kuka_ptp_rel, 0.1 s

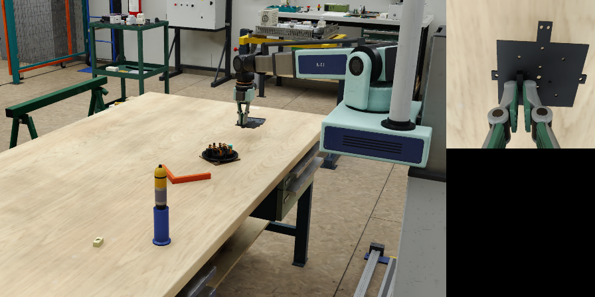R joints 31 80 94 94 0 -80 58, 595 -332 836, 0 0 -100, -100 -1 0, 5. Torso joints 685. Base. Camera -197 1681 1488, 38 -86 -34, -91 -41 2

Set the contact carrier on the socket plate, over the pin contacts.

PTP_REL {A1 -0.75, A2 0.22, A3 -3.4, A4 -3.4, A5 -0.04, A6 -0.17, A7 -5.16}
GRIP(0.1)
